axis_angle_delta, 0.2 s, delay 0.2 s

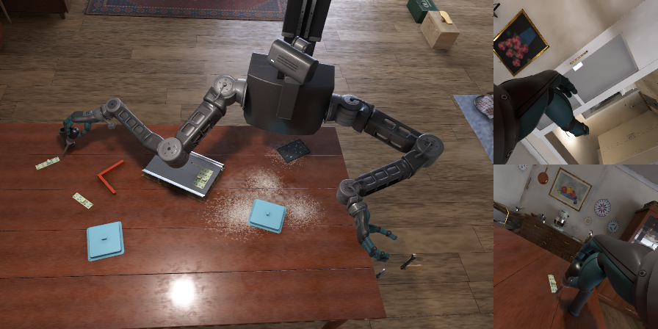R 203 -872 176, 29 -49 -82, 21 -81 55, 27, tips 15 27 124, 20 69 125, 4 70 124, -12 66 122. L 577 390 348, 42 91 0, -91 42 0, 75, tips 15 -2 125, 21 -92 126, 4 -92 125, -12 -92 122. Base. Camera 1141 -77 1419, -60 -2 -80, -15 99 8

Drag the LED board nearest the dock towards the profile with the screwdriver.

right position: 2.7 -7.0 0.0; rotation: 0.23 0.18 -0.96 4.4; gripper: 1.2; thumb: 0.4 3.3 -1.4; index: -0.1 -2.4 -0.8; middle: 0.1 -1.0 -0.4; ring: 0.0 0.1 0.0
left position: 0.0 0.0 -0.1; rotation: 0.06 0.31 0.95 0.1; gripper: 7.5; thumb: 0.0 0.0 0.0; index: 0.0 0.0 0.0; middle: 0.0 0.0 0.0; ring: 0.0 0.0 0.0
base: 0.0 0.0 0.0
